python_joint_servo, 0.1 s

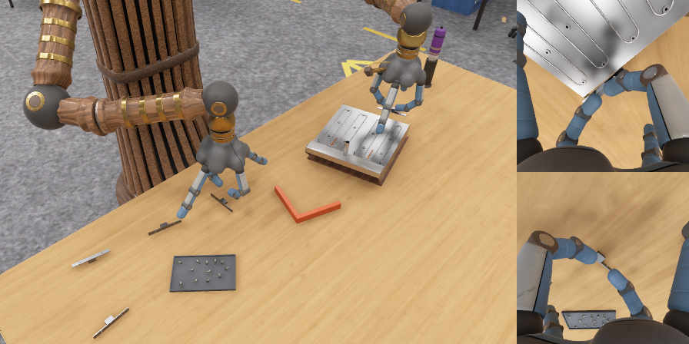R joints 60 48 -92 108 48 -101 44, 598 -236 799, 0 -1 -100, 100 2 0, 28, tips 0 -24 163, 143 0 160, 0 24 163, -143 0 160. L joints 51 61 -82 88 61 -96 51, 727 322 862, -1 0 -100, -95 -31 1, 11, tips 0 15 163, 127 0 172, 0 -16 163, -126 0 172. Torso joints 360. Base. Camera 1263 -748 1630, -53 51 -68, 69 73 0
right.servo_j([1.040, 0.832, -1.607, 1.886, 0.844, -1.755, 0.769])
right.gripper.move(0.028)
right.move_thumb(0.000, -0.024, 0.163)
right.move_index(0.143, 0.000, 0.160)
right.move_middle(0.000, 0.024, 0.163)
right.move_ring(-0.143, 0.000, 0.160)
left.servo_j([0.884, 1.061, -1.428, 1.534, 1.058, -1.684, 0.897])
left.gripper.move(0.011)
left.move_thumb(0.000, 0.015, 0.163)
left.move_index(0.127, 0.000, 0.172)
left.move_middle(0.000, -0.016, 0.163)
left.move_ring(-0.126, 0.000, 0.172)
torso.move(0.360)
base.move(0.000, 0.000, 0.000)

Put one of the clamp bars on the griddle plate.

right.servo_j([1.041, 0.832, -1.607, 1.888, 0.844, -1.755, 0.769])
right.gripper.move(0.029)
right.move_index(0.147, 0.000, 0.156)
right.move_ring(-0.147, 0.000, 0.156)
left.servo_j([0.867, 1.059, -1.430, 1.522, 1.047, -1.666, 0.877])
left.gripper.move(0.000)
left.move_thumb(0.000, 0.012, 0.161)
left.move_index(0.126, 0.000, 0.172)
left.move_middle(0.000, -0.011, 0.160)
left.move_ring(-0.127, 0.000, 0.171)
